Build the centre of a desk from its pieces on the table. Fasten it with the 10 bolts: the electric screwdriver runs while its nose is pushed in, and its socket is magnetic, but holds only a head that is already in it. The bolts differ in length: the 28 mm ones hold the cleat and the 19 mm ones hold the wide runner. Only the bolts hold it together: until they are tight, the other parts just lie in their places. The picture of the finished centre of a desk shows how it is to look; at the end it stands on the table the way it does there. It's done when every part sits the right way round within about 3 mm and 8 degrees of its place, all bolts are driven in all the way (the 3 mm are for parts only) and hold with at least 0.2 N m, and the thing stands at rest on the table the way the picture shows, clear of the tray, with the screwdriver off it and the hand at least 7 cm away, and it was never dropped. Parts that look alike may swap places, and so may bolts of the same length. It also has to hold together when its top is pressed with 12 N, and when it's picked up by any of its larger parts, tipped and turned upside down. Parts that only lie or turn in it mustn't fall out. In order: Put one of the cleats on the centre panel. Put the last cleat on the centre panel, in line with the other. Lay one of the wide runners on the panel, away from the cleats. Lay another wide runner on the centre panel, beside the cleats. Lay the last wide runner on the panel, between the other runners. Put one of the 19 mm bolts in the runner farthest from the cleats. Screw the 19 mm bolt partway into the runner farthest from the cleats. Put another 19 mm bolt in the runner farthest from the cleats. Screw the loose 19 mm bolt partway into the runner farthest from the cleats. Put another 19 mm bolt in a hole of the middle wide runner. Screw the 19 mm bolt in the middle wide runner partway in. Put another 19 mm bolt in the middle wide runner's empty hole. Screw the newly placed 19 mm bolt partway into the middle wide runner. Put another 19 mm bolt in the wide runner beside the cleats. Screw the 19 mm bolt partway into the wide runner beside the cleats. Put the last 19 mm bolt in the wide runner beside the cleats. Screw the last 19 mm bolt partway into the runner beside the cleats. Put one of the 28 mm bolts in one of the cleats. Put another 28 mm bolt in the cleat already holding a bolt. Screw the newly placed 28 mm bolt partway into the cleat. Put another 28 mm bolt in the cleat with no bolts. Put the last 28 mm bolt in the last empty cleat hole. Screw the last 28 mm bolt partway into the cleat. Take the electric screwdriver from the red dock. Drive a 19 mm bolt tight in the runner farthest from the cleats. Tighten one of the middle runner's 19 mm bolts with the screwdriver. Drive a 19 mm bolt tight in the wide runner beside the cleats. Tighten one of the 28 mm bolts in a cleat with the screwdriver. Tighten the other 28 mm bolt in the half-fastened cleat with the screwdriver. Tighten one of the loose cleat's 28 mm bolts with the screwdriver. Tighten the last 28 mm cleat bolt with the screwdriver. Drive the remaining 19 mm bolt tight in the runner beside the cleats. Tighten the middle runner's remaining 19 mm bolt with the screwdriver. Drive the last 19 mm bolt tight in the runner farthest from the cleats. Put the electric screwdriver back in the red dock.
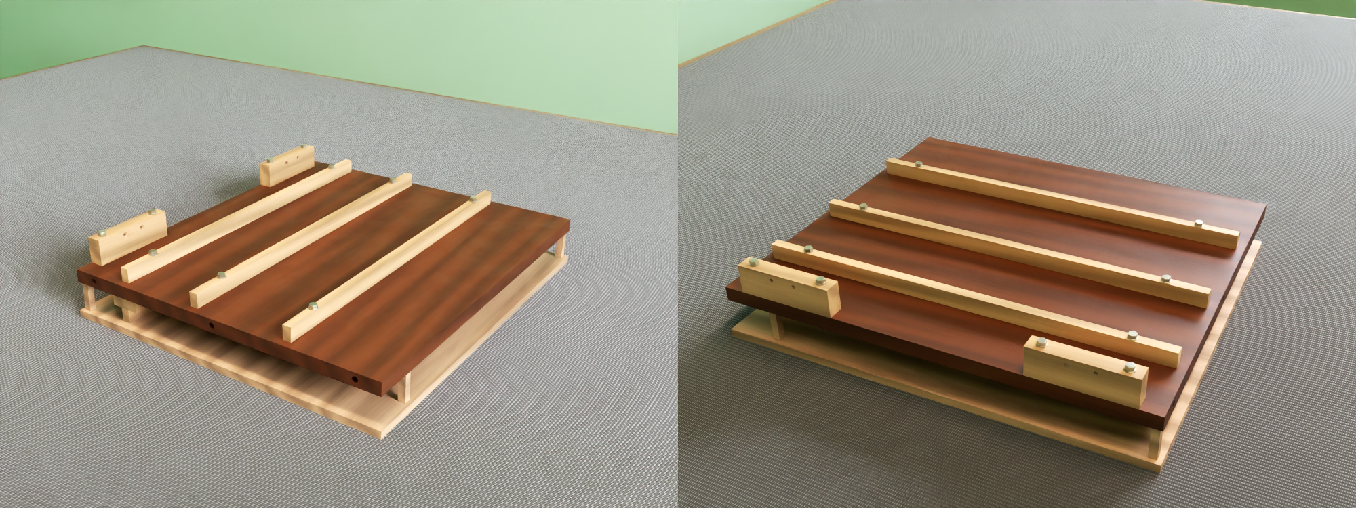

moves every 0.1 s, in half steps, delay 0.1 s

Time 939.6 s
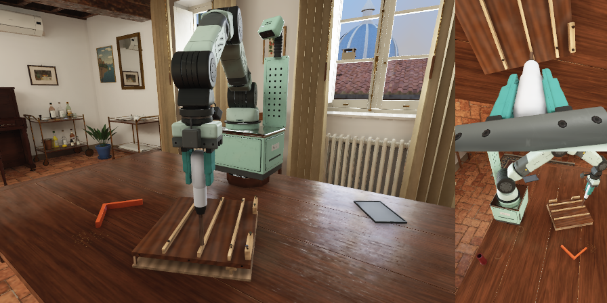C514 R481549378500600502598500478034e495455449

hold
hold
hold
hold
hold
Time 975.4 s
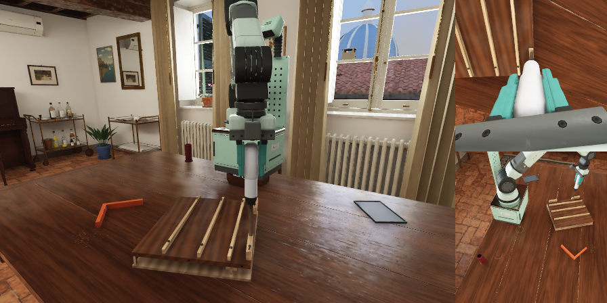C514 R510546384501600503600499497034e507447453

R500490500
R498488501
R500486500
hold
R500496500
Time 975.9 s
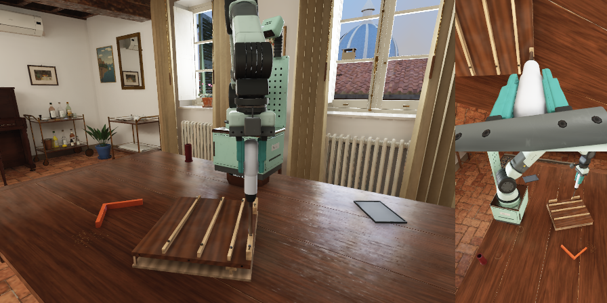C514 R510545384501600502600500497034e507446454

R500496500
R500494500
R500492500
hold
R500496500
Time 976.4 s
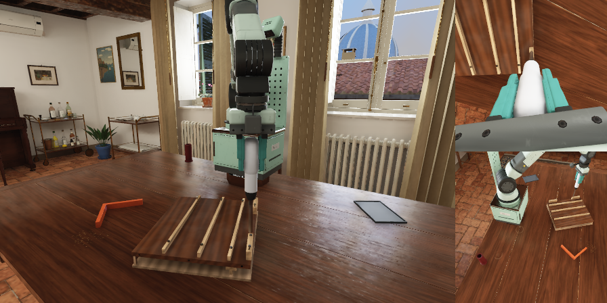C514 R510543384500600502600500497034e507446454

hold
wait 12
R500494500
R499492498
R498486490
R499480479
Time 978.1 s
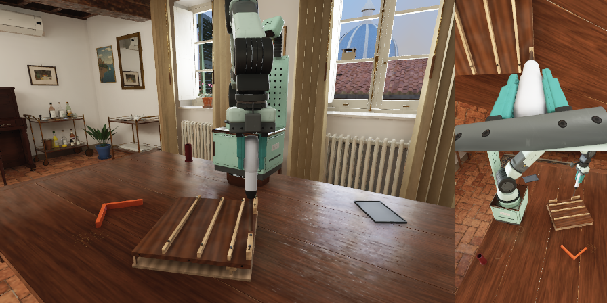C514 R510542384500600502600500497034e507445455

R497478465
R496482450
R494492451
R495500459
R497506475
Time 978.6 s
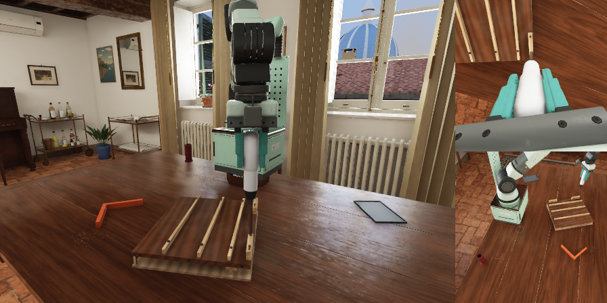C514 R509539373501600503600500497034e507452450

R500506489
hold
R500500500
hold
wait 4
R500498500501502502500
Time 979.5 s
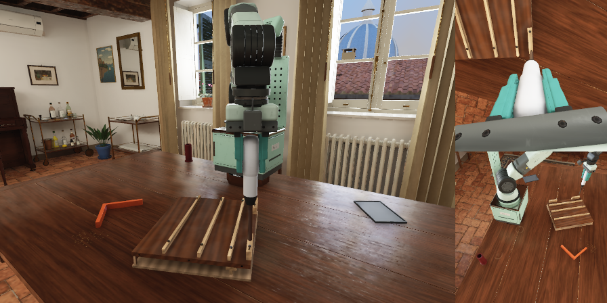C514 R508540371500600502600500497034e507455447

hold
R500498500500500500500
hold
hold
hold
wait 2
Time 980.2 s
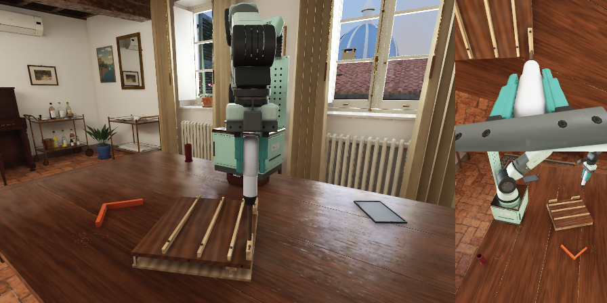C514 R508540371500600502600500497034e507455447

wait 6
R500500500
R500502500
R501504502
R501504502
hold
hold
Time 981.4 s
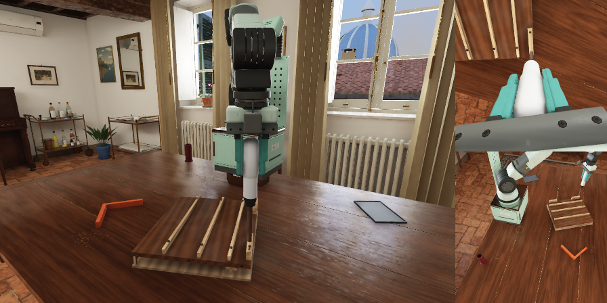C514 R508541371500600503600500497034e507455447

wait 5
R500500500
R502502499
R502504499
R502502499
hold
hold
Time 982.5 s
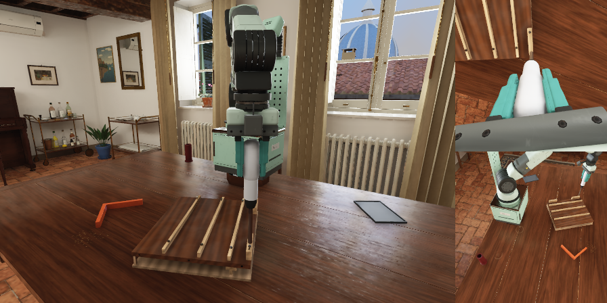C514 R509542371500600502600500497034e507456447

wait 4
R500500500
R500504500
R500508500
R500510500
R500510500
R501510502
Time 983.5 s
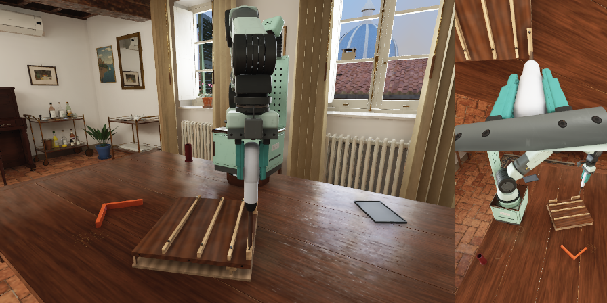C514 R509544371500600502600500497034e507456446

R501510502
hold
hold
R501508502
hold
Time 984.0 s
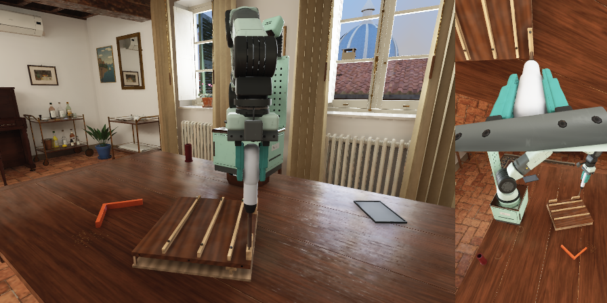C514 R509545371499600502600501497034e508457446

R503508501
R503508501
hold
R501510502
hold
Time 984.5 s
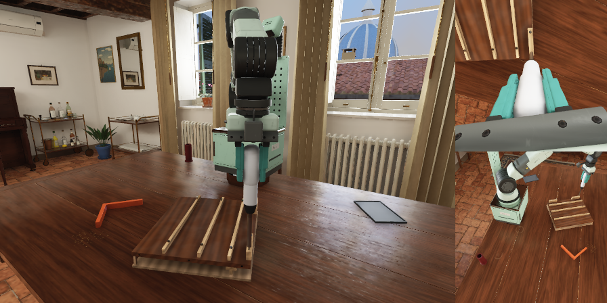C514 R508545371499600502600501497034e508457446

hold
R503508501
hold
hold
R503510501
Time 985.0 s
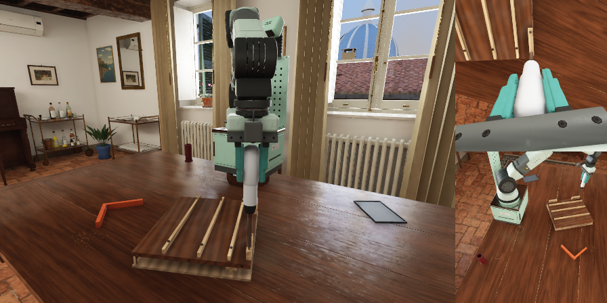C514 R508545371499600502600501497034e508457446

hold
hold
hold
hold
hold
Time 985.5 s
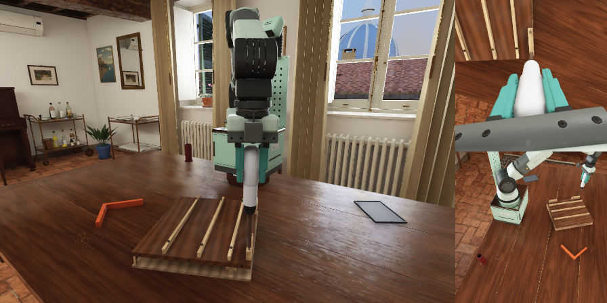C514 R508545371499600502600501497034e508457446

hold
R503510501
hold
hold
hold
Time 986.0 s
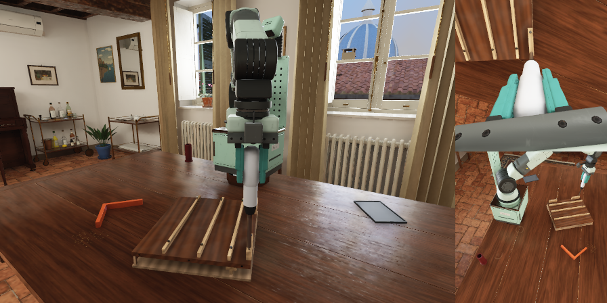C514 R508546371499600502600501497034e508457446

hold
hold
hold
hold
R503510501
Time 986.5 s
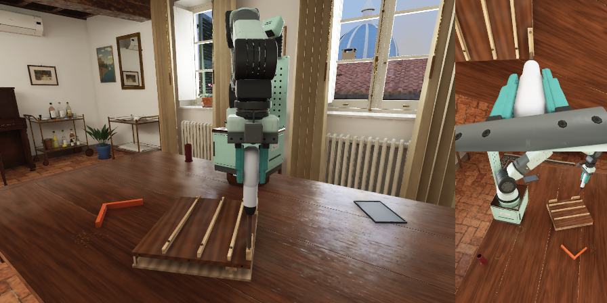C514 R508546371499600502600501497034e508457446

hold
hold
hold
hold
hold
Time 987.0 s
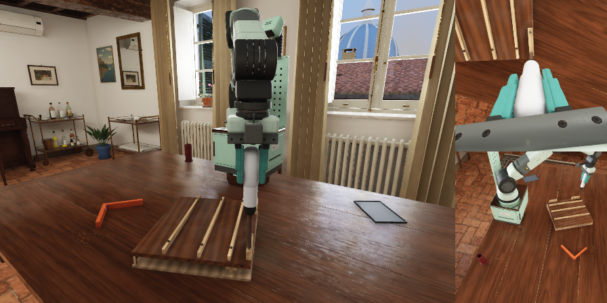C514 R508546371499600502600501497034e508457446

hold
hold
hold
hold
hold
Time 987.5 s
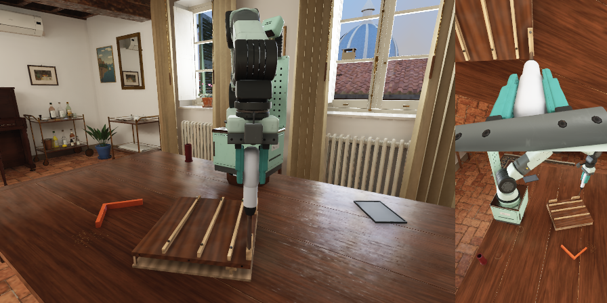C514 R508546371499600502600501497034e508457446

R503510501
hold
R503508501
hold
hold
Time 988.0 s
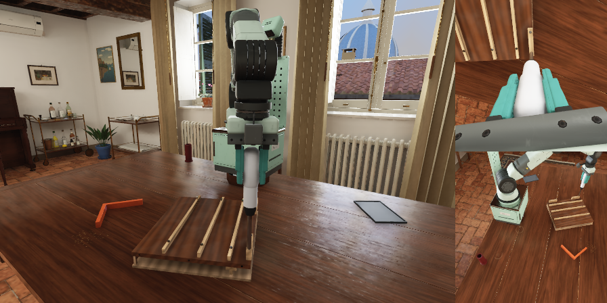C514 R508546371499600502600501497034e508457446

hold
R501510502
hold
R503508501
hold
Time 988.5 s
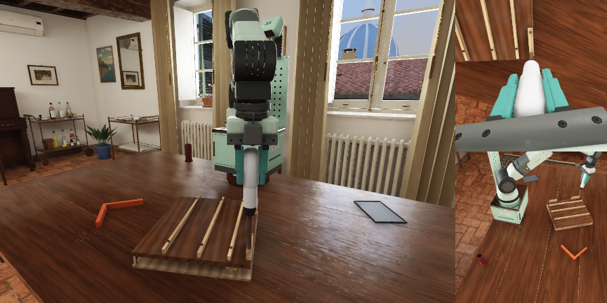C514 R508546371499600502600501497034e507457446

hold
hold
hold
R503510501
hold
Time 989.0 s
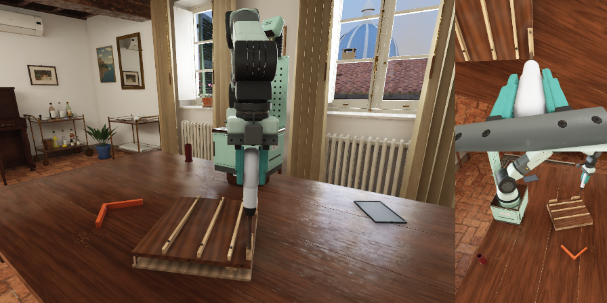C514 R508546371499600502600501497034e508458446

R503508501
hold
hold
hold
hold
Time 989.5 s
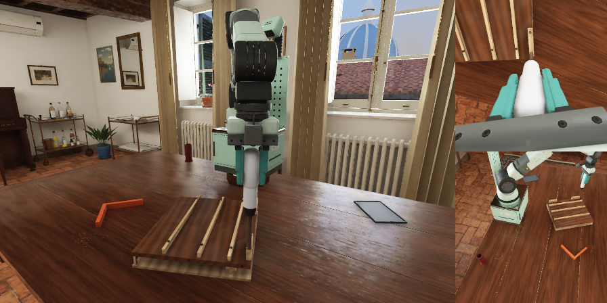C514 R508547371499600502600501497034e508458445

R503510501
hold
hold
hold
hold
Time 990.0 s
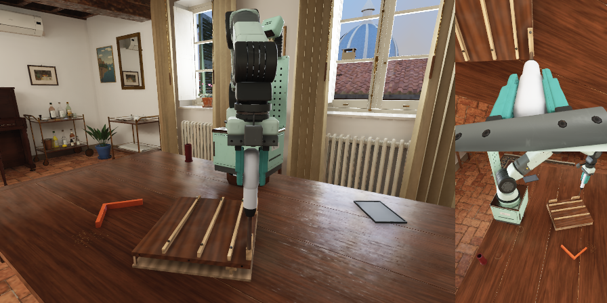C514 R508547371499600502600501497034e508458445

hold
hold
hold
hold
hold
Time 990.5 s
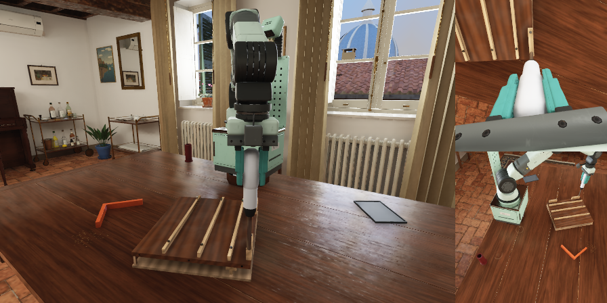C514 R508547371499600502600501497034e508458445

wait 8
R503502501
R503496501
R503492501
R503490501
R503486501
R500486500
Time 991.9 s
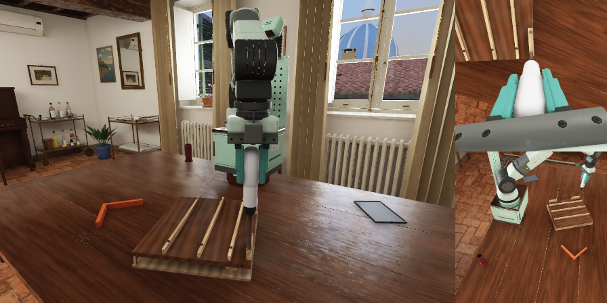C514 R509546371499600502600501497034e508457446

hold
R499494498
hold
hold
R500498500
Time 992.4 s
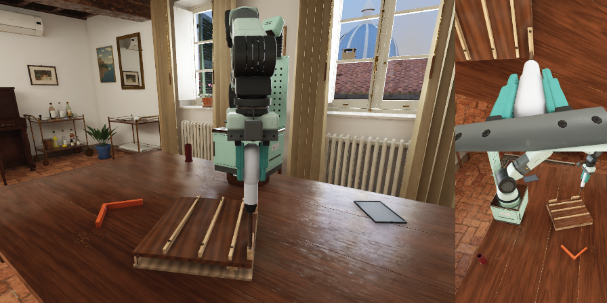C514 R509544371500600502600500497034e507457446

R500496500
hold
hold
hold
hold
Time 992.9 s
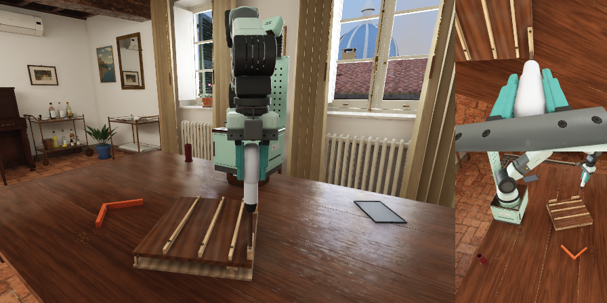C514 R509544371500600502600500497034e507457446

hold
hold
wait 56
R500496500
R501490502
R501482508
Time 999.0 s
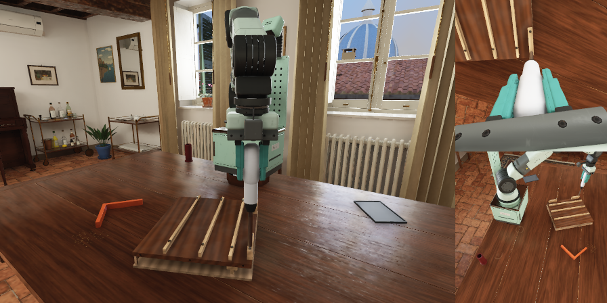C514 R509544371500600503600500497034e507457446

R503478518
R505474536500498500500
R510470554
R512470572500498500500
R514472589500496500500
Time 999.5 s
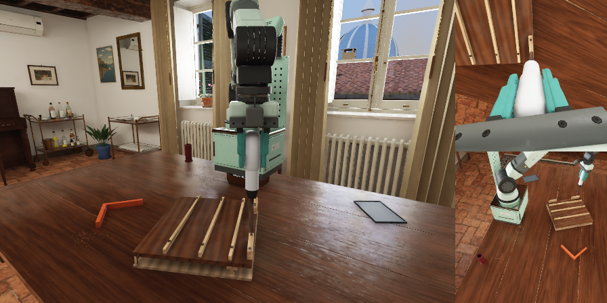C514 R510538379500600502600500498034e508448453

R513480596502496499500
R513488596502496499500
R513496596
R513504596500496500500
R510510588
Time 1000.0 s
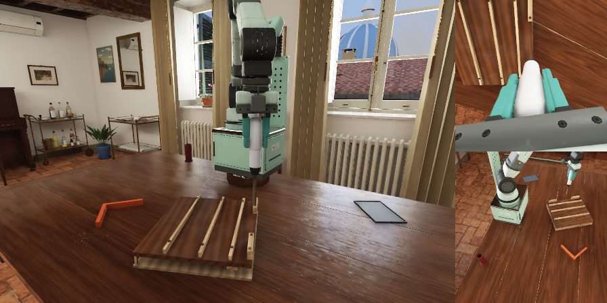C514 R514535404500600502600500501034e509431471

R508514576502496499500
R506516560
R504516539
R503510518
R500506506
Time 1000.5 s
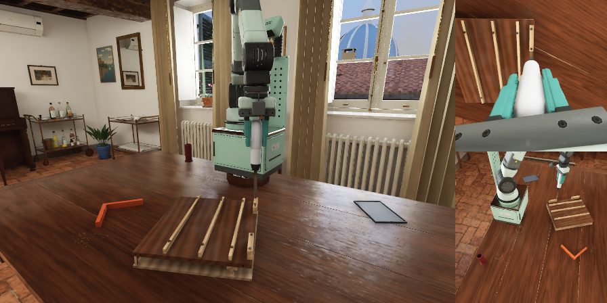C514 R517539422500600502600499503034e510425481

R500502500
hold
hold
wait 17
R498500501
R498502501
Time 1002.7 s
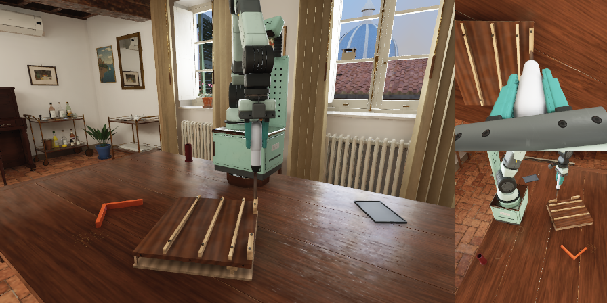C514 R517540423500600503600499503034e510425480

R497504499
hold
R500500500
hold
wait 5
R500502500
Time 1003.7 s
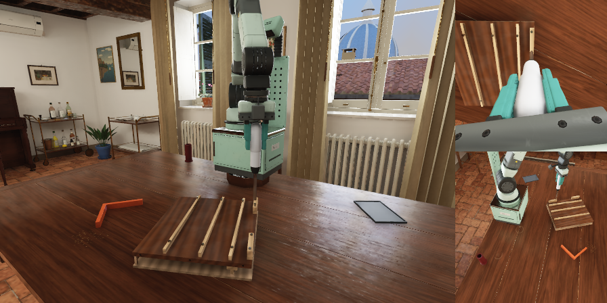C514 R516541423500600503600499503034e510425480

R500506500
R500508500
R500508500
R500506500
R500506500
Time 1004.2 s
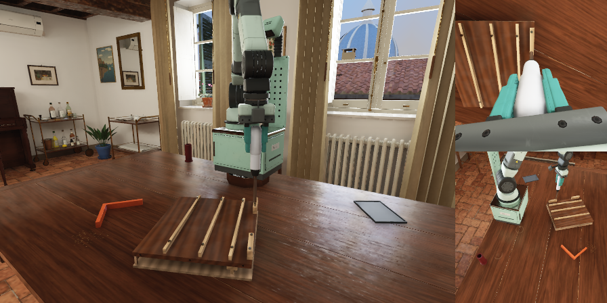C514 R516543423500600503600499503034e510426478

R500508500
R500508500
R500508500
R498508501
hold
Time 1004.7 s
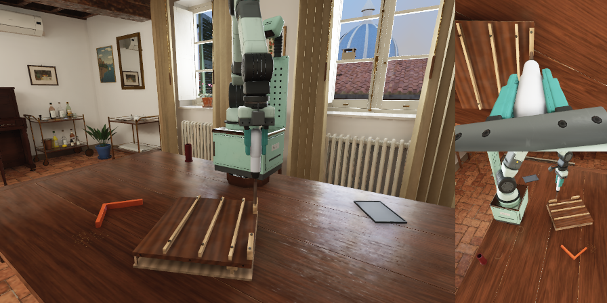C514 R516545423501600503600499503034e510427477

R500506500
R500506500
hold
R498506501
hold
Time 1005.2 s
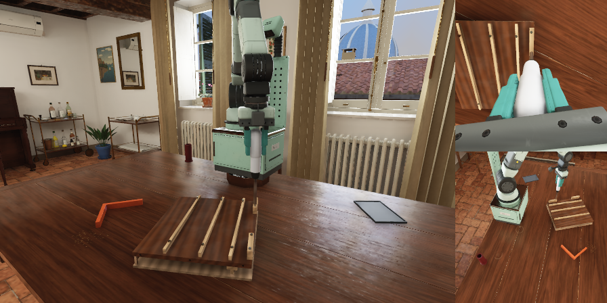C514 R516545423501600503600499503034e510427477

hold
R500508500
hold
hold
hold
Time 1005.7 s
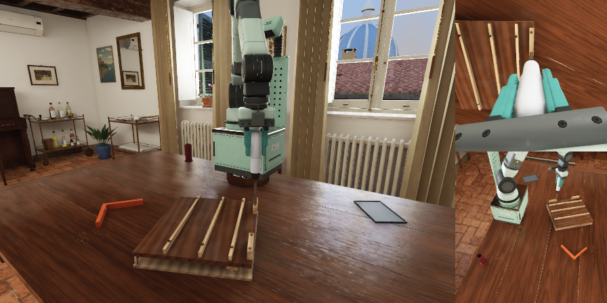C514 R516545423501600503600499503034e510427476

hold
hold
hold
hold
R498506501
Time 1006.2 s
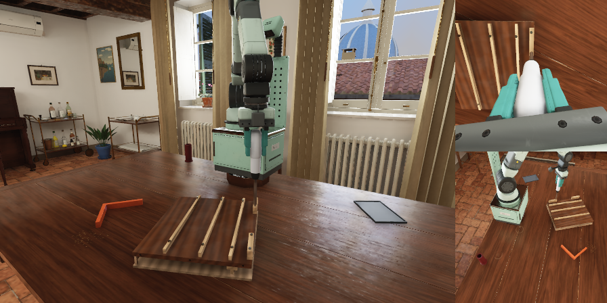C514 R516546423501600503600499503034e510427476

hold
hold
R500508500
hold
hold
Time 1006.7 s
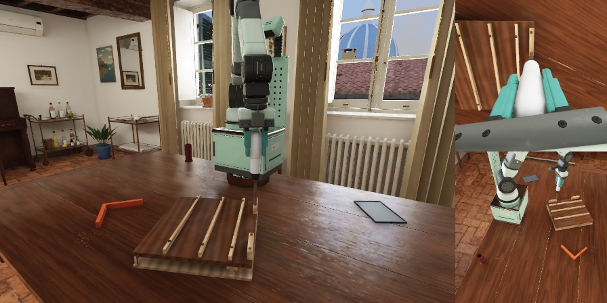C514 R516546423501600503600499503034e510427476

hold
hold
hold
hold
hold
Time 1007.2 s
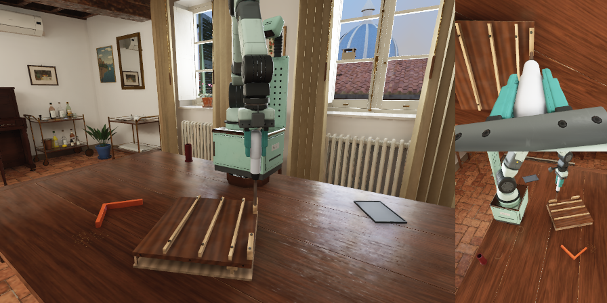C514 R516546423501600503600499503034e510427476

hold
hold
R498508501
hold
hold
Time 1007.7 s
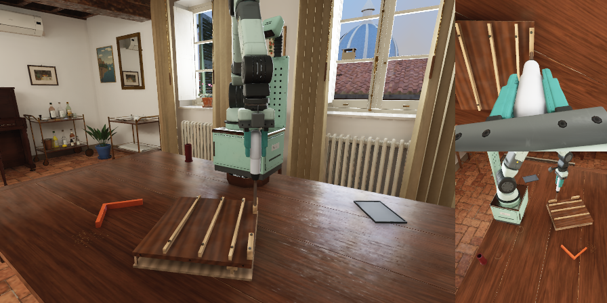C514 R516546423501600503600499503034e510427476

hold
hold
hold
hold
hold
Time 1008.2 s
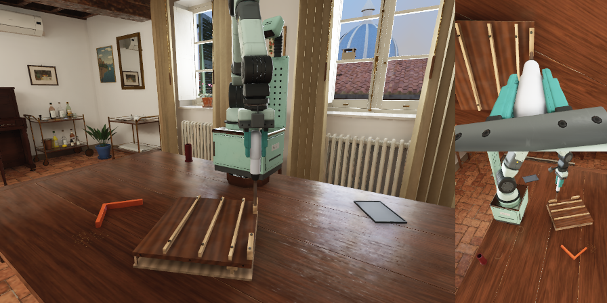C514 R516546423501600503600499503034e510427476

hold
hold
hold
R501508502
hold
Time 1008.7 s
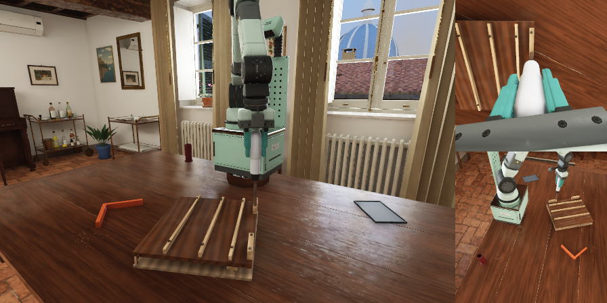C514 R516546423501600503600499503034e510427476

R498506501
hold
hold
hold
hold
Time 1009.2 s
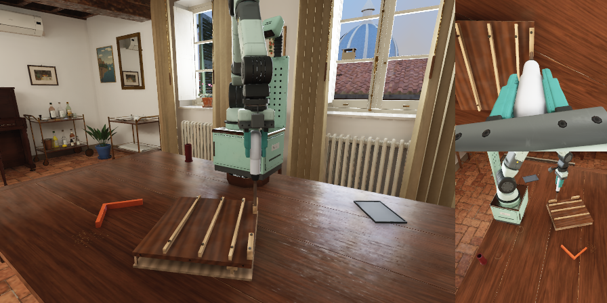C514 R516546423501600503600499503034e510428476

hold
R500508500
hold
hold
hold
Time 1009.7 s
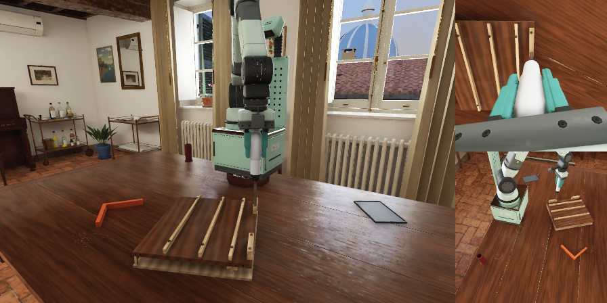C514 R516547423501600503600499503034e510428476

hold
hold
hold
R498506501
hold
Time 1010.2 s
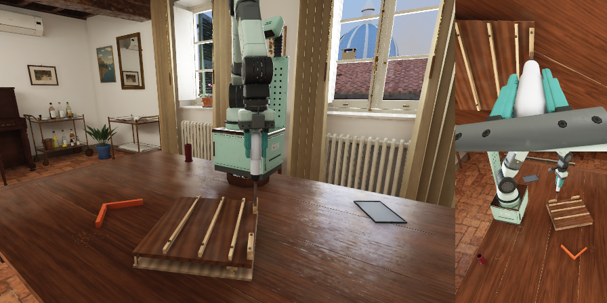C514 R517547423501600503600499504034e510428476

R498506501498500501500
hold
hold
R500508500
hold
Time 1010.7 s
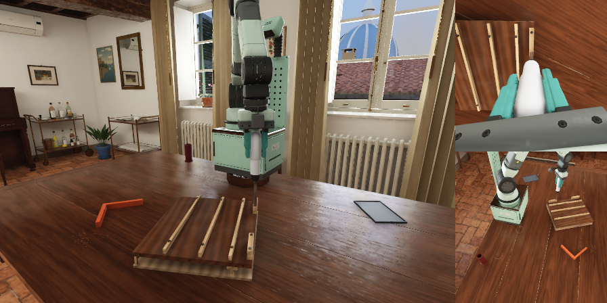C514 R516547423501600503600499504034e510428476

R498506501
hold
hold
hold
hold
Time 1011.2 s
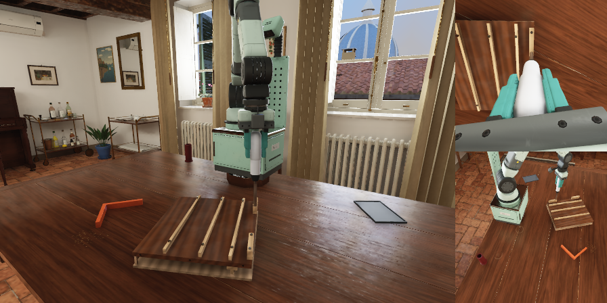C514 R516547423501600503600499504034e510428476

hold
hold
Re489504493
hold
R498504501
